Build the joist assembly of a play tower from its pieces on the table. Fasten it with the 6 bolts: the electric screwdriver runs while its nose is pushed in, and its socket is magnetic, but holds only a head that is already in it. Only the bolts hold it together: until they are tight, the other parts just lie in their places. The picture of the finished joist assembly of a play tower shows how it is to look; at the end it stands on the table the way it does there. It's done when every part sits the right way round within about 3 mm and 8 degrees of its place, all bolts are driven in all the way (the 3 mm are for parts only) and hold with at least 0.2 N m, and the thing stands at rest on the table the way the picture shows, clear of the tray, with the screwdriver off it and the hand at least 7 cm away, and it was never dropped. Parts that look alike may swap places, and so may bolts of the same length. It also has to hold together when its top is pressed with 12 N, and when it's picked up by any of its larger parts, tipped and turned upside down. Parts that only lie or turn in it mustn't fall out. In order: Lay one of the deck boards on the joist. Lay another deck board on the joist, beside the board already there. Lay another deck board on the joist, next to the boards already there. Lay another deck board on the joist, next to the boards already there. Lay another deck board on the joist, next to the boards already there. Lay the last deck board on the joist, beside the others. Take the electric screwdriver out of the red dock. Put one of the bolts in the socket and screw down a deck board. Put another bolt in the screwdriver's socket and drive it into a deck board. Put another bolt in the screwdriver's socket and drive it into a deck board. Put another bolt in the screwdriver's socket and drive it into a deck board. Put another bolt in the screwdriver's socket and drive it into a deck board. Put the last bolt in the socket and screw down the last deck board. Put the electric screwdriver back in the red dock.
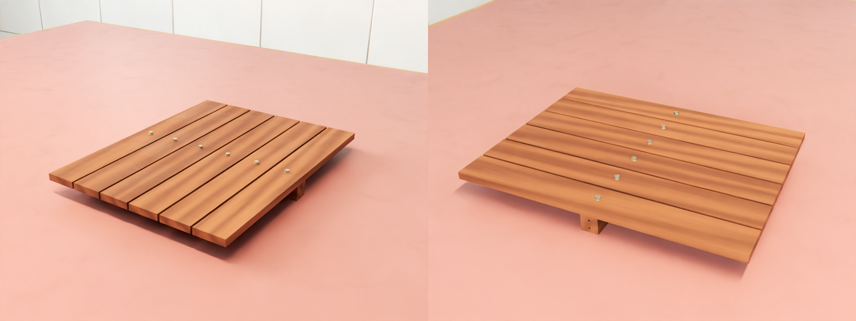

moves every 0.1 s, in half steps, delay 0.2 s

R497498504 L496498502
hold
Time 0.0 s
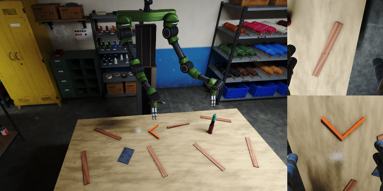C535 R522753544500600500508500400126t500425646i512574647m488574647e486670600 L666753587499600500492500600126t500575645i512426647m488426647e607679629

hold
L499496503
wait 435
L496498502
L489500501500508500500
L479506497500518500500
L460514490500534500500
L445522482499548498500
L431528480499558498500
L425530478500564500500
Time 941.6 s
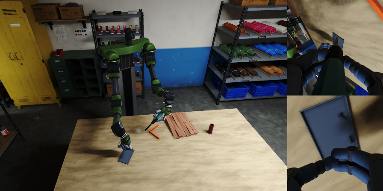C535 R463794473500600500415500553000t500497629i512503631m488503631e435747568 L527755523427561469568567470018t500518644i512483646m488483646e535739625

Rt500501500i500499499m500499499
Rt500502499i500498499
hold
R500508500t500505497i500494497m500494497
R498524496t500503498i500496498m500496498
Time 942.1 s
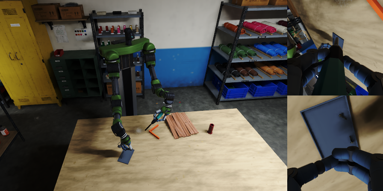C535 R463794473500600500415500553000t500496629i512504631m488504631e435747568 L527755523427561469568567470018t500518644i512483646m488483646e535739625

R496542491t500499501i500500499m500500499
R493558486i500501500m500501500
R493560486
R495550494t500503498i500495498m500496498
R497534499t500500499i500499500m500499499
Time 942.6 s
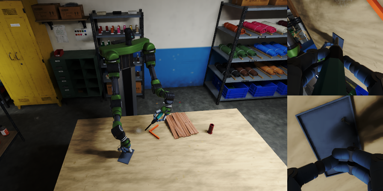C535 R462802471500600500415500553000t500496629i512504631m488504631e435746567 L527755523427561469568566470018t500518644i512483646m488483646e535739625

R501520502t500503498i500495498m500495498
R501510502t500501499i500497499m500498499
Rt500496500i500503499m500504499
R500500504t500490501i500510500m500510500
Rt500489501i500511500m500511500
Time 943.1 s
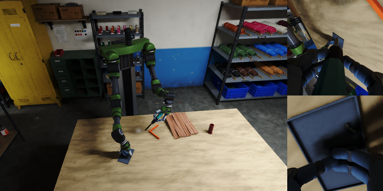C535 R462809470500600500415500553000t500496628i512503631m488503631e434744565 L527755523427561469568566470018t500518644i512483646m488483646e535739625

Rm500509501
Rt500495501
Rt500496501m500502500
hold
hold
hold
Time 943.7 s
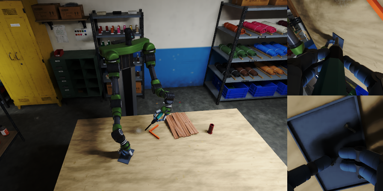C535 R462809470500600500415500553013t500484629i512514631m488514631e434744565 L527755523427561469568567470018t500518644i512483646m488483646e535739625

hold
hold
hold
Rt500499501
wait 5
Rt500500501
R502496504
R502486504
R503470505
R505446511
R510428515
R511428519t500500499
R509442518
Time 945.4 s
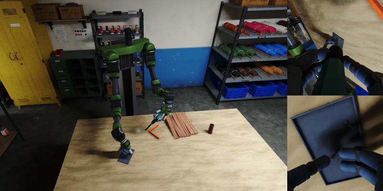C535 R462804471500600500415500553013t500484630i512514631m488514631e435745566 L527755523427561469568567470018t500518644i512483646m488483646e535739625

R504466513
hold
hold
hold
R502496504
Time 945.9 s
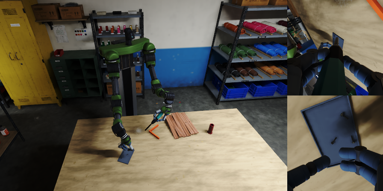C535 R464795473500600500415500553013t500484629i512514631m488514631e435747568 L527755523427561469568567470018t500518644i512483646m488483646e535739625

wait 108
R498502501500502500500t500501500i500499500m500499500
R494516496500506500500t500503499i500498499m500498499
R489534490500510500500
R481554483500514500500t500503499i500497499m500497499
R480560481500516500500t500502499
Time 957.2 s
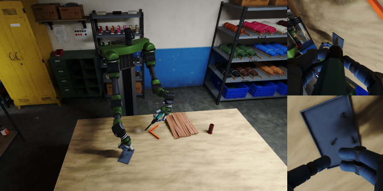C535 R463796472500600500416500555010t500486629i512513630m488513630e435747568 L527755523427561469568567470018t500518644i512483646m488483646e535739625

R485556487t500500501i500500501m500500501
R494540496498506501500
R499524503
R502514504
Ri500501500
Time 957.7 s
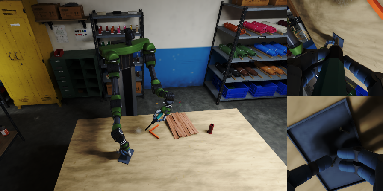C535 R460808469500600501421500561008t500487629i512512630m488512631e434745566 L527755523427561469568566470018t500518644i512483646m488483646e535739625

hold
Rt500499501
Rt500501501i500497500m500497500
Rt500504501i500495500m500495500
Ri500495500m500495500
Rt500504501i500495500m500495500
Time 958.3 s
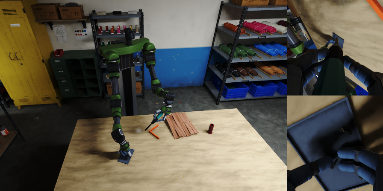C535 R460809469500600500421500561004t500489629i512511631m488510631e434744566 L527755523427561469568567470018t500518644i512483646m488483646e535738625

Rt500504501i500495500m500495500
Rt500501500i500499499m500498499
Rt500503498i500497498m500497498
Rm500497498
Rt500503499i500497499
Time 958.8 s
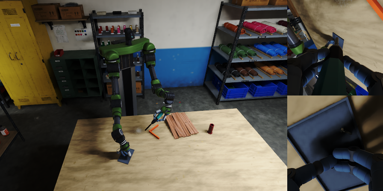C535 R460809469500600500421500561000t500494629i512506630m488505630e434744566 L527755523427561469568566470018t500518644i512483646m488483646e535738625

hold
hold
R500498504
hold
hold
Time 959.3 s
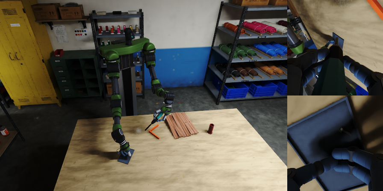C535 R460809469500600500421500561000t500495628i512504630m488504630e434745566 L527755523427561469568566470018t500518644i512483646m488483646e535739625

hold
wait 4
R500496504t500503498i500497498m500497498
R500492504t500505496i500495497m500495497
R499482503
R501470502t500505497i500496498
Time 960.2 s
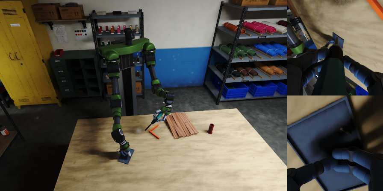C535 R460809469500600500421500561000t500495628i512504630m488504630e434745566 L527755523427561469568567470018t500518644i512483646m488483646e535739625

R499454503t500504498m500497498
R500438504m500496498
R500432504t500505498i500496498
R502440504
R502458504t500505497
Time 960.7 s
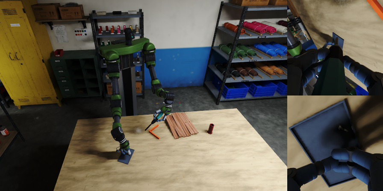C535 R460803469500600500421500561000t500496627i512503629m488503629e434745566 L527755523427561469568567470018t500518644i512483646m488483646e535739625

R501476502t500504498m500496498
Ri500496499
hold
Rt500503498m500497498
Rt500502499i500497499m500498499
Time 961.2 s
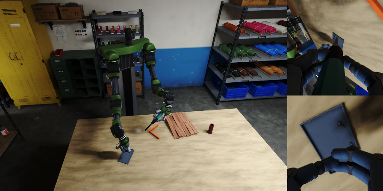C535 R460795469500600500421500561000t500497628i512503630m488503630e434745566 L527755523427561469568567470018t500518644i512483646m488483646e535739625

hold
hold
Ri500498499
hold
hold
Rt500502499
hold
Lt500476489
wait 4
R508496512500498496500t500504498i500496498m500497498 L502496504498502501500
R519496526502494490500t500505497i500495497m500496497 L502498504495504498500
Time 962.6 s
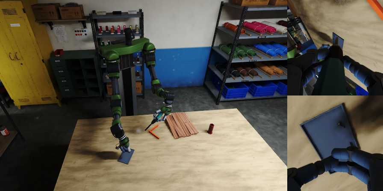C535 R460795469500600500421500561000t500496628i512503630m488503630e434745566 L527755523427561469568567470018t500518644i512483646m488483646e535739625

R538494546505488482500 L501498502489510496500
R555494565507484472500i500496497 L499498503486514493500
R567494581509480467500 L501498502481518493500
R571498588509478463500 L501498502480518492500
R573498592509476463500 L501496502478520491500
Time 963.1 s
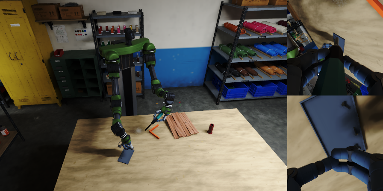C535 R467794477512599503417508556000t500497628i512503630m488503630e434749570 L527755523427561470568563462018t500518644i512483646m488483646e535739626

R573496592508476461500 L501494502477520489500
R574496591510476460500 L501494502477520489500
R579496591510476460500 L501496502480520490500
R572498581510478464500 L501496502483516493500
R558496565507482472500 L501496502487512495500
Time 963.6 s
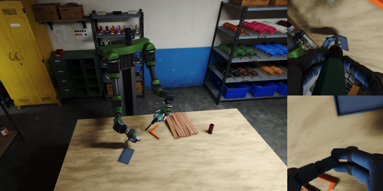C535 R486794498540591514414531541000t500497628i512503630m488503630e434758582 L527755523427562471564549441018t500518644i512483646m488483646e535742628

R537496544504488480500 L502498504492508497500
R518496524 L502498504495504498500
hold
hold
hold
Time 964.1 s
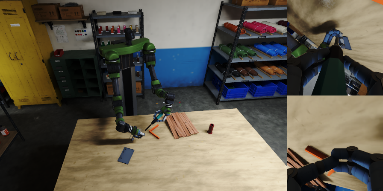C535 R494793507550584521416542535000t500497628i512503630m488503630e434761587 L528755523427562472562543434018t500518644i512483646m488483646e535742629

R501498502
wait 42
R500496504500498500500
R503492505500494500500
R505484506498486501500
R510476506496480500500
R511472508494476501500
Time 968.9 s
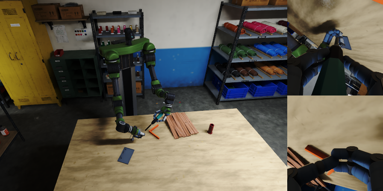C535 R494793507550584522416542534000t500497628i512503630m488503630e434761586 L528755523427562472562543434018t500518644i512483646m488483646e535742629

R513468509494474501500
R513468509496472500500
R511472508496474500500
R508478507496480500500
R504486505498488501500
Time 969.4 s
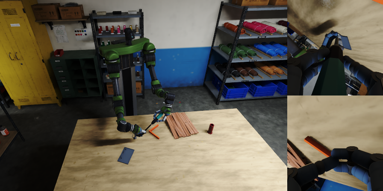C535 R496788509545585527411542517000t500497628i512503630m488503630e436757581 L528755523427562472562543434018t500518644i512483646m488483646e535742629

hold
hold
hold
hold
hold
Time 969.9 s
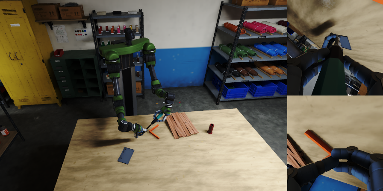C535 R497785509543585530410542508000t500497628i512503630m488503630e438755578 L528755523427562472562543434018t500518644i512483646m488483646e535743629

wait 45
R502494504495502498500
R503490501492506497500
R505486502489508496500
R509486505489508496500
R510488506489508496500
R508488507491510495500
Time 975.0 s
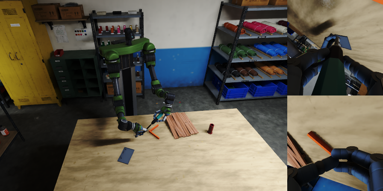C535 R498784509545586525411544509000t500497628i512503630m488503630e437756580 L528755523427562472562543434018t500518644i512483646m488483646e535743629

R505488506494508496500
R504490505
R508496503
R508502503
R503502507
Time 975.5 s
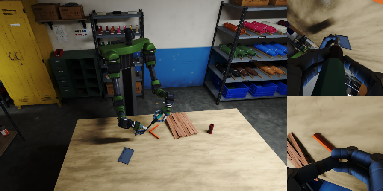C535 R499782509548586518412547511000t500497628i512503630m488503630e437759584 L528755523427562472562543434018t500518644i512483646m488483646e535742629

R495496513
R491490509
R491486500
R500490491
R506500490
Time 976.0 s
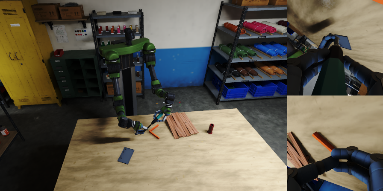C535 R499782510548586518412547511000t500497628i512503630m488503630e437760585 L528755523427562472562543434018t500518644i512483646m488483646e535742629

R511508499 L501496502
R507508510
R498498514
R491490513 L500496504
R493488503495504498500
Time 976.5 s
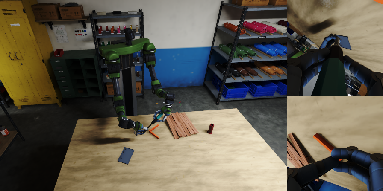C535 R500782510548586518412547511000t500497628i512503630m488503630e437759584 L528755522427562472562543434018t500518644i512483646m488483646e535742629

R498492496489510496500
R505500496486514493500
R507502501483514493500
R504502509488510494500
R499498512
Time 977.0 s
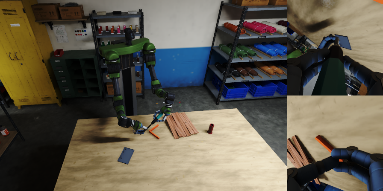C535 R500782509551585511414549514000t500497628i512503630m488503630e436761587 L528755522427562472562543434018t500518644i512483646m488483646e535742629

R496494506505496502500
R496492500514486507500
R501494493522478509500
R505498493526476512500
R506500499523478511500
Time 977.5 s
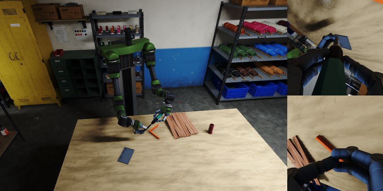C535 R499781510550585512414549513000t500497628i512503630m488503630e436762589 L528755523427562472562543434018t500518644i512483646m488483646e535742629

R505502506518484509500
R503498510
R498496510501498502500
R495492504492506497500
R498492501486512493500
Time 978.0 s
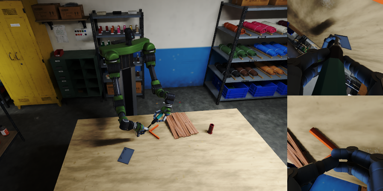C535 R500782510542585530410542508000t500497628i512503630m488503630e439755578 L528755522427562472562543434018t500518644i512483646m488483646e535742629

R500496500486514493500
R502498504487512495500
R502500504
hold
R502498504499500498500
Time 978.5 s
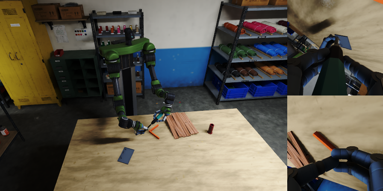C535 R500781510547586519412546511000t500497628i512503630m488503630e438758583 L527755522426562472561543434018t500518644i512483646m488483646e535742629

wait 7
Rt500503498i500497498m500497498
R499498503t500502499i500498499m500498499
R498500501m500499499
R496500502t500501500i500498499
R494502501i500499499
R494504501t500501500
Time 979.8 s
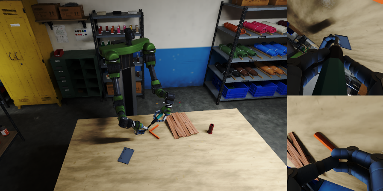C535 R500782510548586518412547511000t500497628i512504630m488503630e437759584 L528755522427562472562543434018t500518644i512483646m488483646e535742629

R491506500t500500501m500500499
R490506498
R488508497t500502499i500497499m500497499
R486508498t500500499i500499499m500500501
R481504498t500500499i500499500
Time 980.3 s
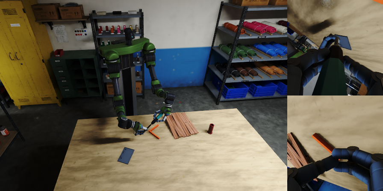C535 R498783509548586518412547511000t500496629i512504630m488503630e436759584 L528755522427562472562543434018t500518644i512483646m488483646e535742629

R474492497t500499500m500501500
R471476494t500501500
R467458491t500501500
R470452492i500498499
R475456494i500499499
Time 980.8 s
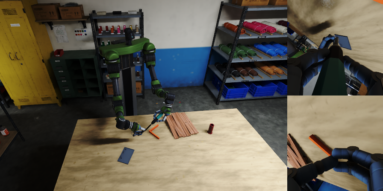C535 R493782508548586518412547511000t500496629i512504631m488503630e434759583 L528755522427562472562543434018t500518644i512483646m488483646e535742629

R483468497
hold
hold
hold
hold
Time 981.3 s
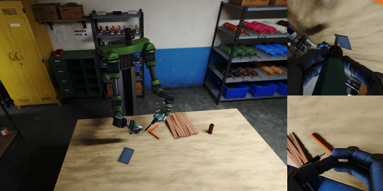C535 R489775506548586518412547511000t500496629i512504631m488503630e433757581 L528755522427562472562543434018t500518644i512483646m488483646e535742629

hold
hold
hold
hold
hold
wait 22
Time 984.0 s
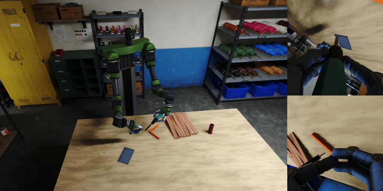C535 R489775506548586518412547511000t500496629i512504631m488503630e433757581 L528755522427562472562543434018t500518644i512483646m488483646e535742629

hold
hold
hold
hold
hold
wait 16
